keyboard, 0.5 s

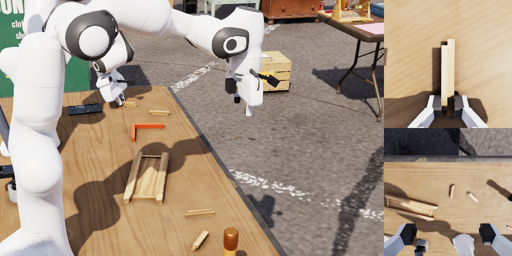R 163 584 1384, 0 100 0, 28 0 -96, 80. L -310 922 2198, 42 90 -9, -22 0 -98, 14. Camera 940, 1 43 90, 100 -2 0

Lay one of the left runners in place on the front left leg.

L> r20 x14
